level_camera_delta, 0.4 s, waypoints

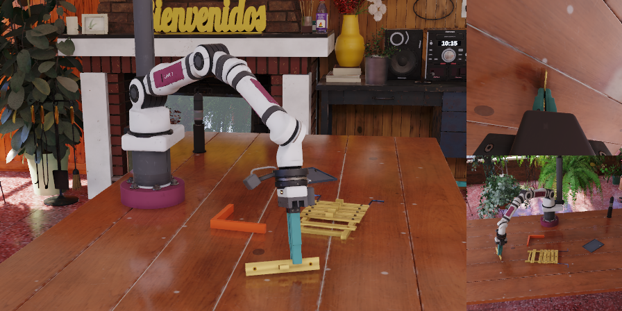R 115 485 1198, 5 97 -25, 18 -26 -95, 2. Camera 514, 0 23 97, 100 1 0

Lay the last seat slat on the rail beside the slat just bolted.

R500476508506522495501
